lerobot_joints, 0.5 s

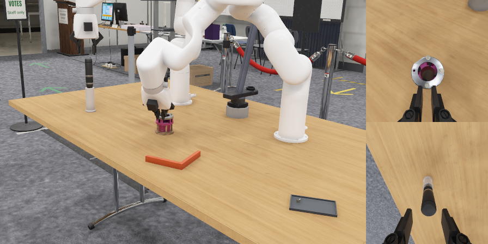R joints -5 -7 -10 117 -1 70 91, 486 -452 276, 0 1 -100, -96 28 0, 50. L joints -117 -38 132 103 56 86 27, 449 24 94, -48 -38 -79, -57 82 -4, 14. Camera 1348 1200 510, -62 -73 -29, -76 65 2
{"right_j1.pos": -5.2, "right_j2.pos": -7.0, "right_j3.pos": -10.4, "right_j4.pos": 116.6, "right_j5.pos": -1.1, "right_j6.pos": 70.0, "right_j7.pos": 90.7, "right_grip.pos": 56, "left_j1.pos": -116.9, "left_j2.pos": -37.6, "left_j3.pos": 132.4, "left_j4.pos": 103.5, "left_j5.pos": 56.2, "left_j6.pos": 85.6, "left_j7.pos": 26.8, "left_grip.pos": 16}

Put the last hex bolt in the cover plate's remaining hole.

{"right_j1.pos": -5.2, "right_j2.pos": -7.0, "right_j3.pos": -10.4, "right_j4.pos": 116.6, "right_j5.pos": -1.1, "right_j6.pos": 70.0, "right_j7.pos": 90.7, "right_grip.pos": 56, "left_j1.pos": -107.2, "left_j2.pos": -23.8, "left_j3.pos": 119.5, "left_j4.pos": 120.6, "left_j5.pos": 55.0, "left_j6.pos": 70.5, "left_j7.pos": 39.9, "left_grip.pos": 1}
